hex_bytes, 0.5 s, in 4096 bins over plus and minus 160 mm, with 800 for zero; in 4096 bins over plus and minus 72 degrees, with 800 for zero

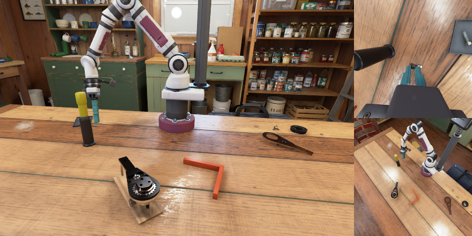R -342 337 790, 6 97 -24, -22 25 94, 10. Camera 395, 0 38 93, 100 -1 0

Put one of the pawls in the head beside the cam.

7C56213A27EB7607E0E96
